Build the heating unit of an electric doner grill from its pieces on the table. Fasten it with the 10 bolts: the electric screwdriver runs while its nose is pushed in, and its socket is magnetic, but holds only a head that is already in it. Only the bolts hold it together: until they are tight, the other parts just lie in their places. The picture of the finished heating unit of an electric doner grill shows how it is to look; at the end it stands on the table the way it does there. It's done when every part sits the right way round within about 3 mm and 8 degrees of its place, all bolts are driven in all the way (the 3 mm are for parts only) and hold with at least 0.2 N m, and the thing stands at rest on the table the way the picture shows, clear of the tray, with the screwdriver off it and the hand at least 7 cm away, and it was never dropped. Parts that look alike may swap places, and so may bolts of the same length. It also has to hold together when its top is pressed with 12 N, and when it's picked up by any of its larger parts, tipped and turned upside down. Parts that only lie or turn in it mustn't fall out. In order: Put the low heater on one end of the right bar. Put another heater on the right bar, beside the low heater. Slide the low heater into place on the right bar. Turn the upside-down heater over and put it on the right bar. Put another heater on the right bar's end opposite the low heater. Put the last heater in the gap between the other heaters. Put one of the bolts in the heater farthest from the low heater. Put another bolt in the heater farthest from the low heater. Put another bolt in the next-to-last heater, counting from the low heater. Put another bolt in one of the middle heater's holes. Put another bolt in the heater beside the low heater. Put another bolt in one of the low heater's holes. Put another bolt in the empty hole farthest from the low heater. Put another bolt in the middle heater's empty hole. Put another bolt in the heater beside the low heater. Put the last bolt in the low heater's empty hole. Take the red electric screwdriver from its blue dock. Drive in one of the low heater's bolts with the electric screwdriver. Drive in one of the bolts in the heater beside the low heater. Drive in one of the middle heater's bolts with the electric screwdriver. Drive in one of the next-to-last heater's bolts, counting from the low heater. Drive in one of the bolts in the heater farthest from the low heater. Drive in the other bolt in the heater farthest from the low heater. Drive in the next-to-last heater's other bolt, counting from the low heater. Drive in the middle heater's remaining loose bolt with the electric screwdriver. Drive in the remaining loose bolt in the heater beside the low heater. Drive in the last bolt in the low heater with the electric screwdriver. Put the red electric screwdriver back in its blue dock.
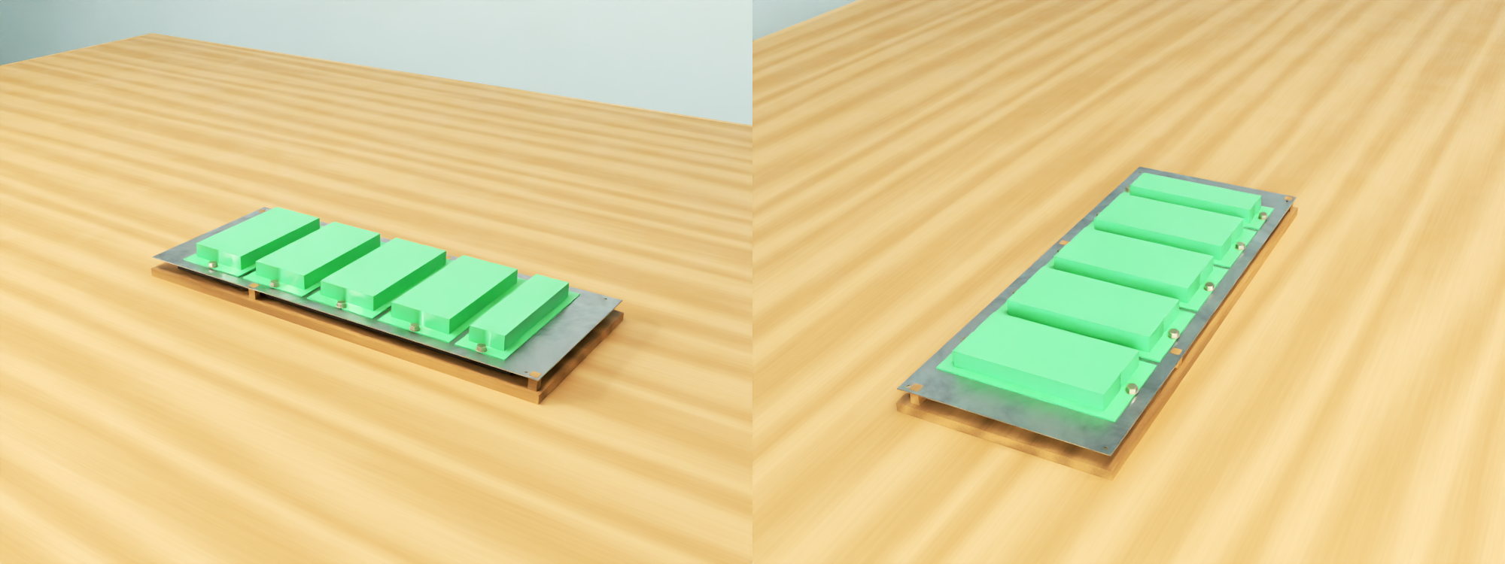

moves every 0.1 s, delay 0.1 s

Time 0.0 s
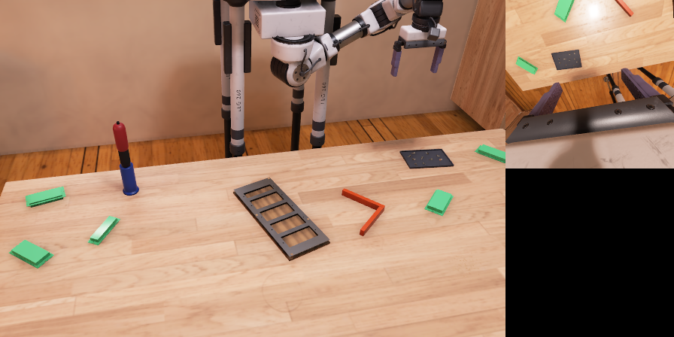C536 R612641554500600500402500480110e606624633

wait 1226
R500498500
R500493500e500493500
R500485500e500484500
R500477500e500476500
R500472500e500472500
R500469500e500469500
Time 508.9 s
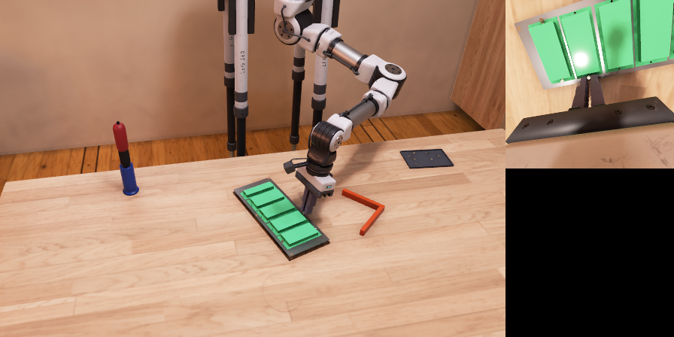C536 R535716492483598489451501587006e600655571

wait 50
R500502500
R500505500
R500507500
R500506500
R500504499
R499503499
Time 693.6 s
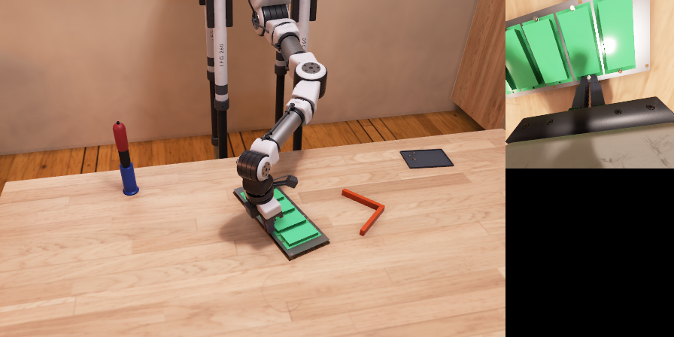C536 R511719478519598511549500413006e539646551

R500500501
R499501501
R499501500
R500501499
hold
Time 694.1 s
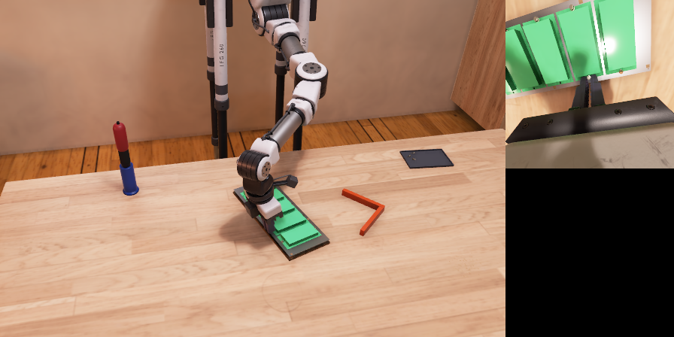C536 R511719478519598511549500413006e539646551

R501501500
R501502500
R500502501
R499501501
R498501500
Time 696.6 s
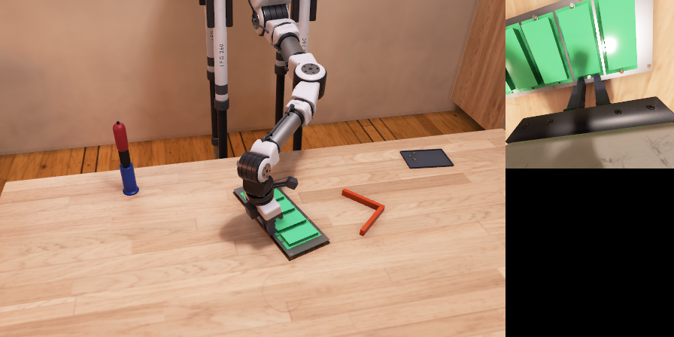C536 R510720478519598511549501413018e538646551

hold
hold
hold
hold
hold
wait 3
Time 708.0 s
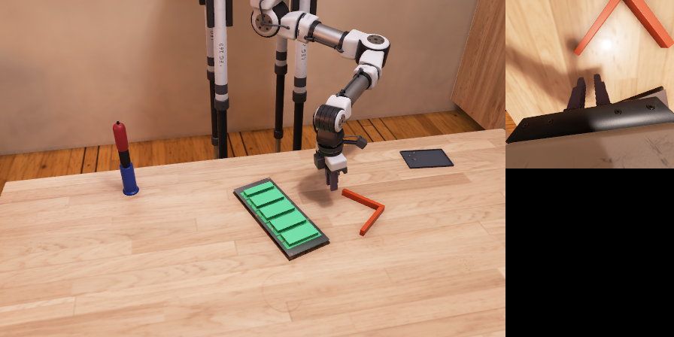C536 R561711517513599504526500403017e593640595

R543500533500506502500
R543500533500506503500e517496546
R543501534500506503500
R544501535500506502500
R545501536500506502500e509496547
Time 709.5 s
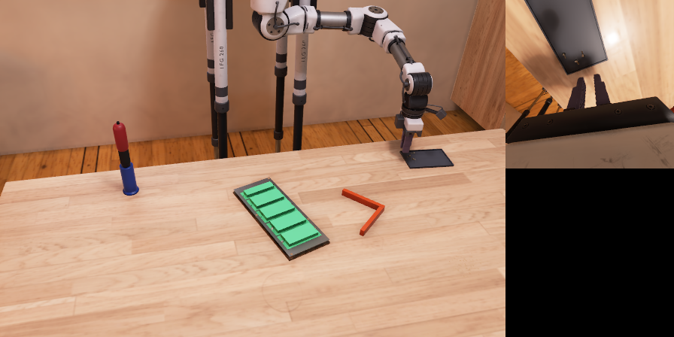C536 R627713568501600500494500400017e602637653

R528514522500504501500
R516520513
R507518505
R501512501
hold
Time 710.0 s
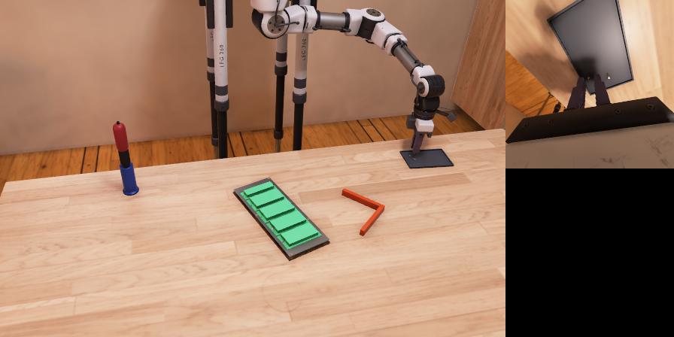C536 R635720574500600500491500400017e601641655

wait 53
R500500500500500500497
R499502500500500500496
R498506501500499500509
R497506501
hold
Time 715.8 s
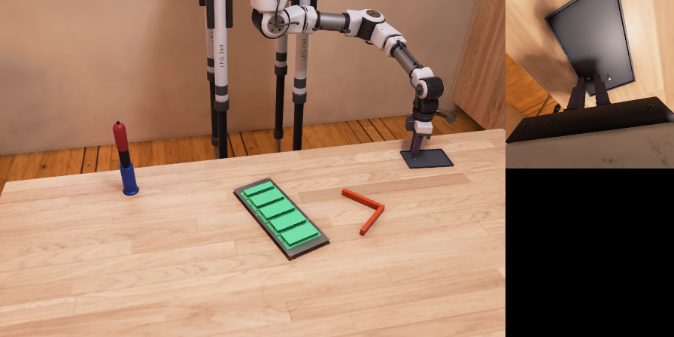C536 R634722574500600500492500400014e600642656

R500501500500500500497
hold
R500500500500500500497
R500500500
R500500500500500500497
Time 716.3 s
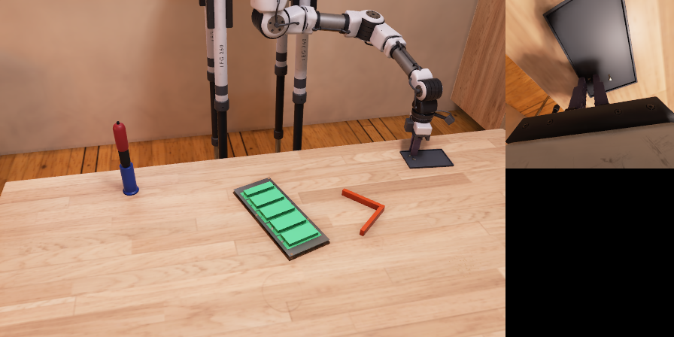C536 R634722574500600500492500400010e600643656

R500500500500500500497
hold
hold
R500501500500500500497
R500500500500500500497
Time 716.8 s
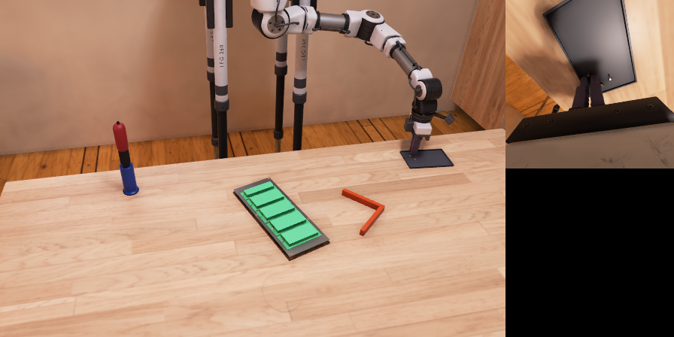C536 R634722574500600500492500400010e600643656

R500500500
hold
hold
R500501500500500500497
hold
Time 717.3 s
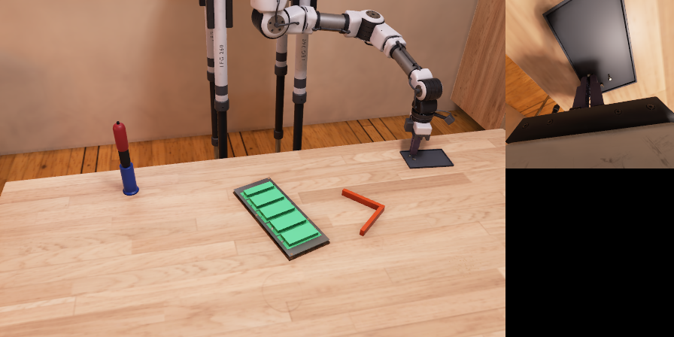C536 R634722574500600500492500400004e600643656

hold
R500500500500500500509
R500501500500500500509
R500501500500500500497
hold
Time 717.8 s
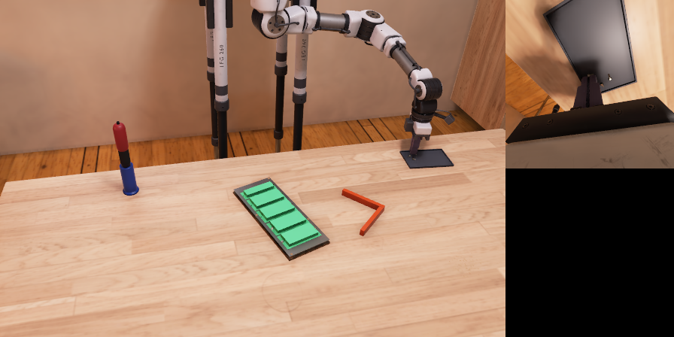C536 R634722574500600500492500400002e600643656

R500501497e501497496
R500501494500500500514
R500502494500500500511
R500502497
hold
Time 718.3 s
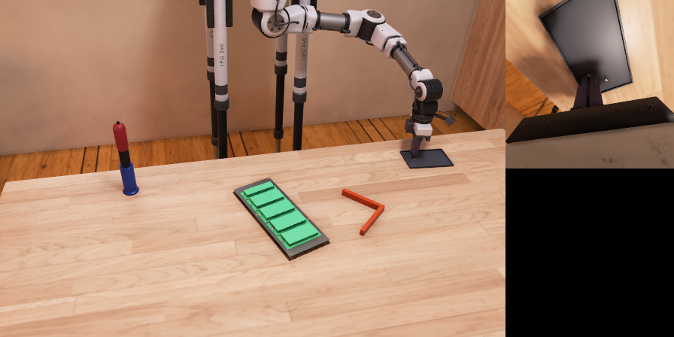C536 R634722572500600500492500400008e601642654

hold
hold
R500500500500500500504
R500497500
R500493500
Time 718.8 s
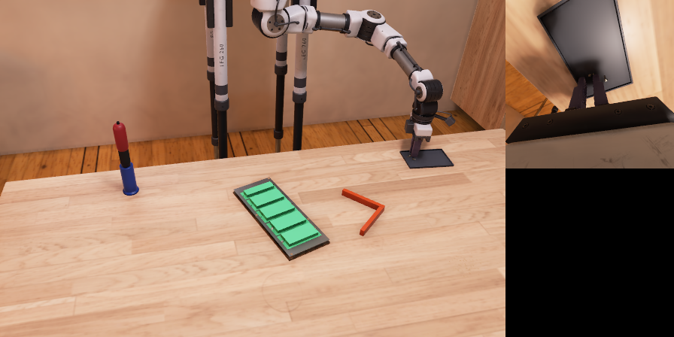C536 R634722572500600500492500400017e601642654

R500492500
hold
hold
hold
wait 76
Re499510500
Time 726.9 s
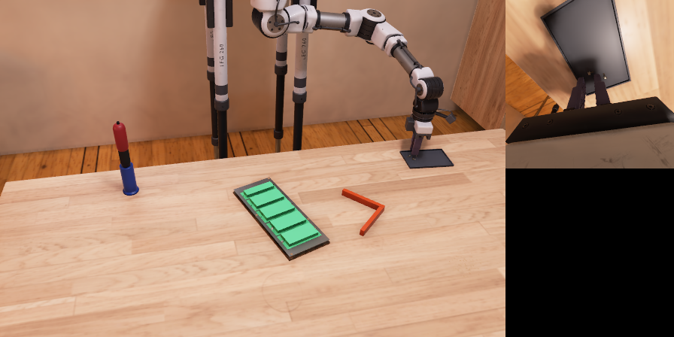C536 R634720572500600500492500400017e601641654

Re496525502
Re493537503
Re491540501
R500500499e490537498
Re489536496
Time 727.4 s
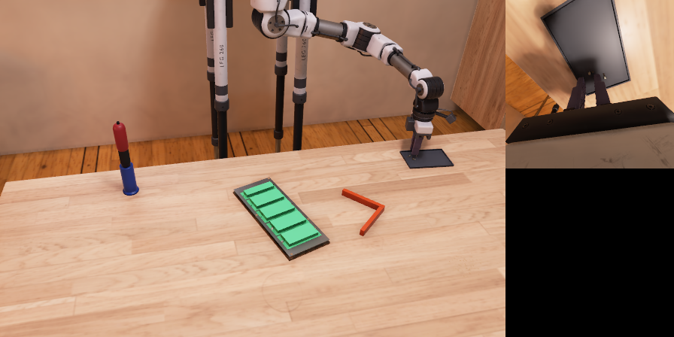C536 R634720572500600500492500400017e597656655

Re488535494
R500500500501499501500e489531492
R499497501501498503500
R498494501501497507500
R498493502501494514500
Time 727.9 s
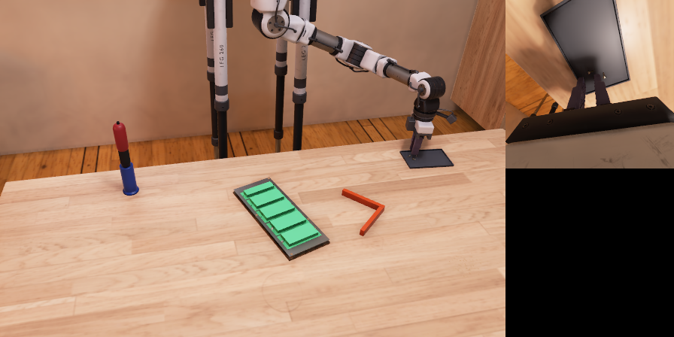C536 R633719572496600500494500400017e594668652

R496495502500492521500
R495496502499490524500e505494483
R495496501499490525500
R496494501498489526500
R496495500497488526500
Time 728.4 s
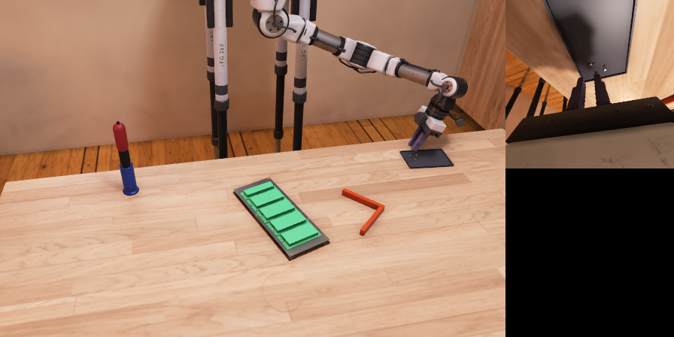C536 R631716573456590495511500401017e596666643

R496495500496486524500
R497496499495483522500
R499497499494481520500
R500498499494479517500e495512509
R501499498494476513500
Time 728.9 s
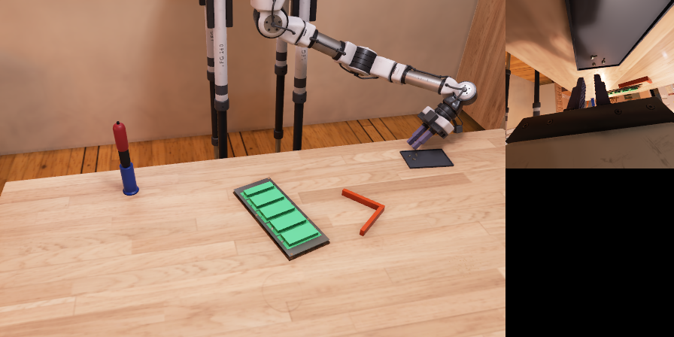C536 R630715573431566470540500408017e594669639

R503500498494474510500
R504501497494473507500
R505503498495473505500
R505502498496472504500
R505502499496472503500e468531528
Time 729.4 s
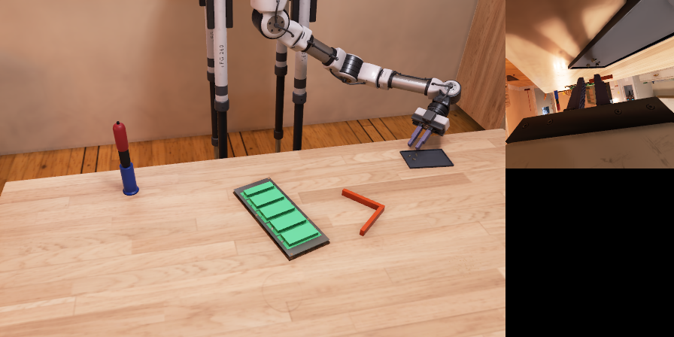C536 R632715572447554435577500437017e584684653

R505502498496472502500
R506503499496472502500
R506503499496474502500
R506504500497477501500
R505506500498484500500
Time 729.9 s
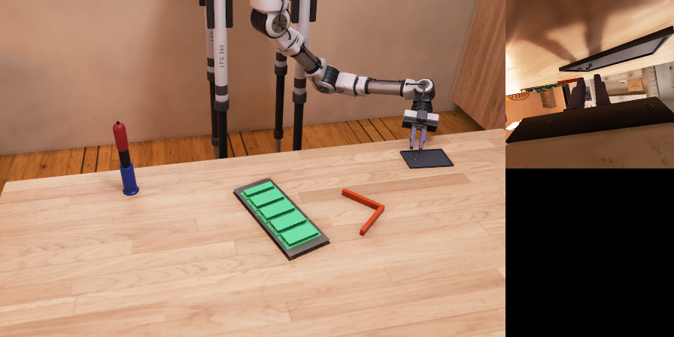C536 R635717572481548415598500478017e566699661

R503507501499490500500
Re493504502
hold
R499500500500500500500
hold
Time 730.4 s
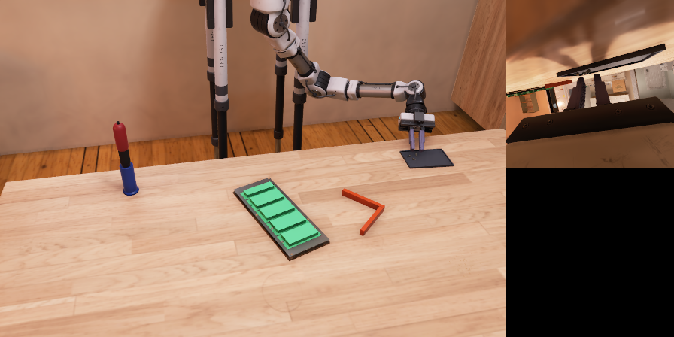C536 R635718572489548413599500487017e561702662

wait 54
R501501499500500500494
R501504498499497500500
R502507497499495500500
R501508497500495500504
R501506499
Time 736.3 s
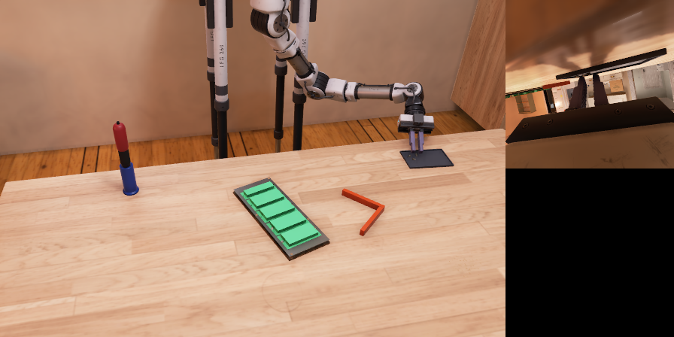C536 R636720571492547412600500492011e559704661

hold
hold
R500501500500500500489
hold
hold
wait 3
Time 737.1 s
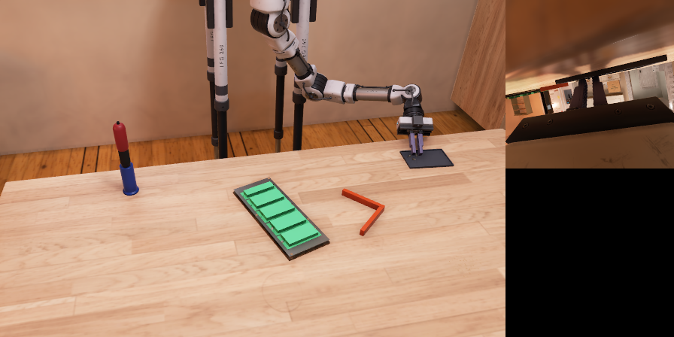C536 R636721571494547412600500493011e559704661

hold
hold
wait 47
R500495499
R500486499
R491476495500503500500
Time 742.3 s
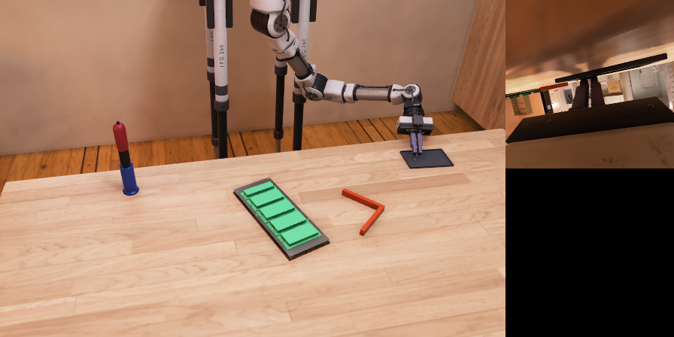C536 R636719571494547412600500493006e559704661

R478471489500508500500e501501494
R465476480500513500500
R456486473500517500500
R451494470500519500500e504500491
R450497472499520500500
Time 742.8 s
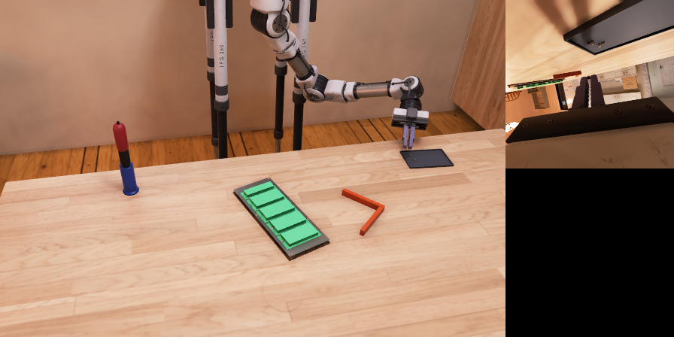C536 R619709560474547416596500471006e560705657

R451496474499520500500
R451495473500520501500e509497488
R450494472501520500500
R450495473501519500500
R451495473501518499500e510496484
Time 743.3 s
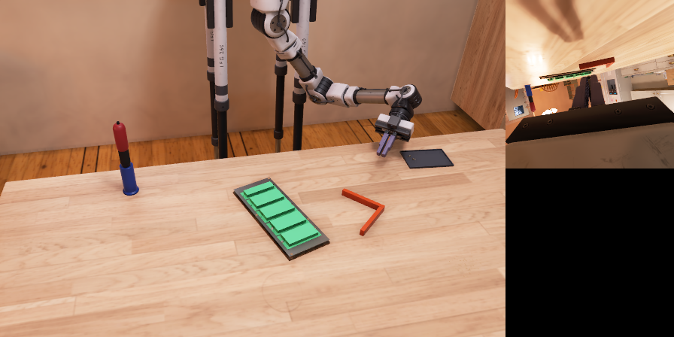C536 R593707547447548430580500440006e564704650

R452496472502517498500
R453497472504515496500
R453498473505513494500e514491481
R453498474506512492500
R453498473506511491500
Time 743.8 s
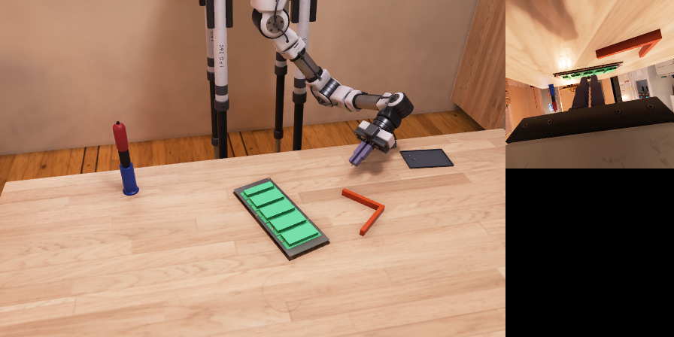C536 R569706533436557449562500421006e571699641

R454500471508509490500
R454503470508507488500e517483467
R455504471509506486500
R456503472509504484500
R457503473510503482500
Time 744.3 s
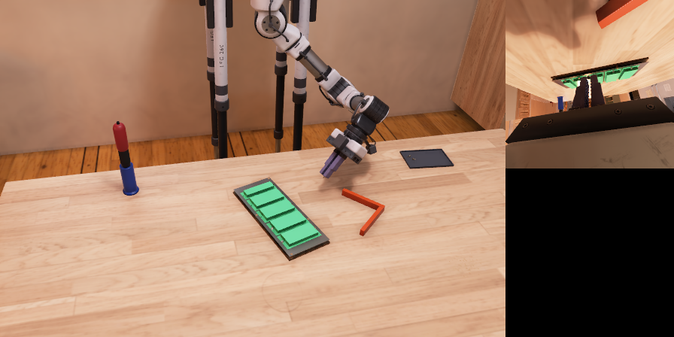C536 R546707518445577468551500414006e579690622

R457503473511502480500e509469444
R458503473512501479500
R457503473512500478500
R458504473512500478500e482463429
R459504474512500478500e474457428
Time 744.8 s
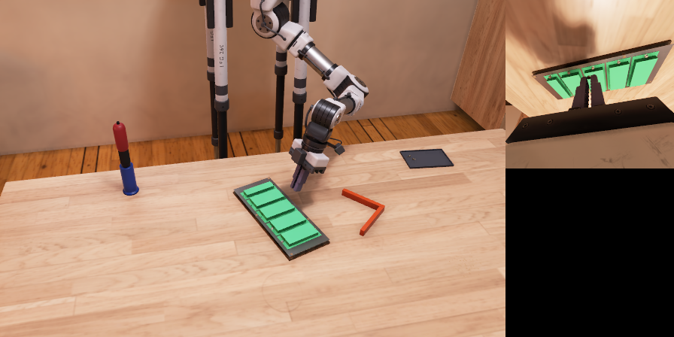C536 R524708504477597487549500413006e577673590

R460503473512500478500
R460501473511500478500e448461433
R463504476510500480500
R470510480508500483500
R481517488505500489500
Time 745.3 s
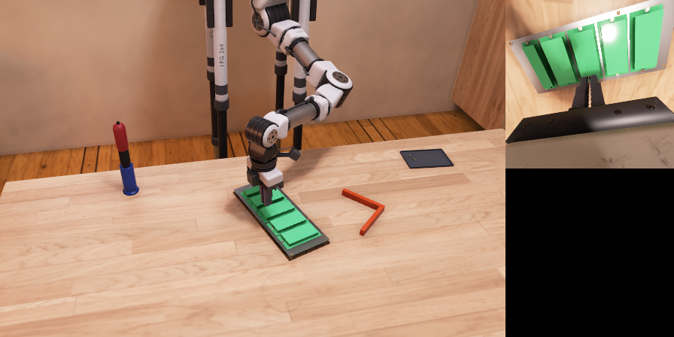C536 R506711492513599507549499413006e553657559

R492519495
R499515499501500499500
R500507500
hold
hold
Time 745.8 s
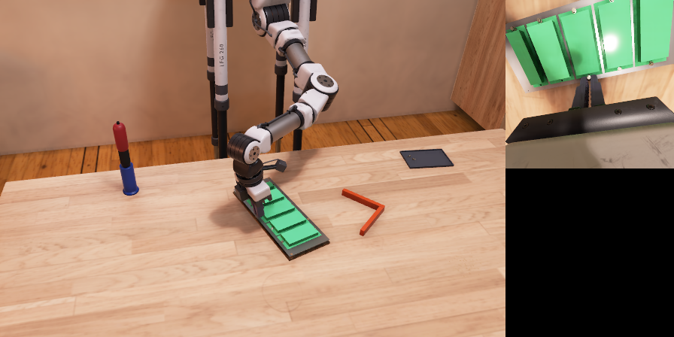C536 R503716490518598509549499413006e547658557

hold
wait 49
R500503500
R500506501
R500507501
R500505500
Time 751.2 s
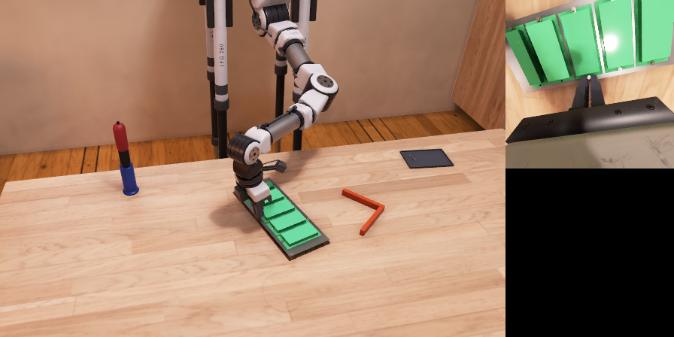C536 R504718491517598509549499413006e547659558

R500503499
R500502499
hold
R499501499
R500501499
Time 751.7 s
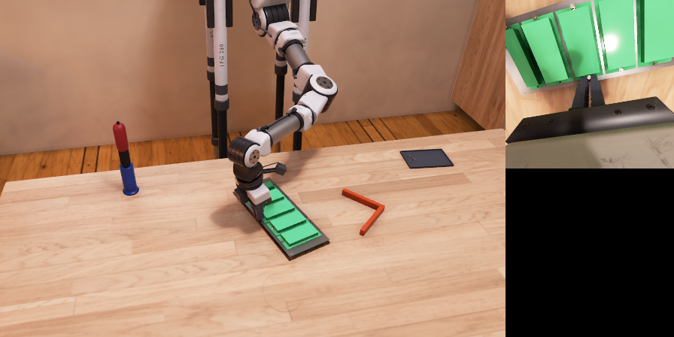C536 R504719490517598509549499413006e547659557

R501501499
R501500500
R501500501
R500500502
R499500502
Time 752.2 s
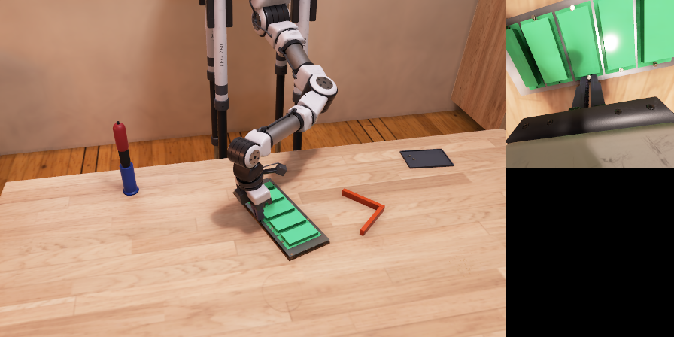C536 R504719490517598509549499413006e547659558

R498500500
R499500499
R500501498
R502502499
R502503500
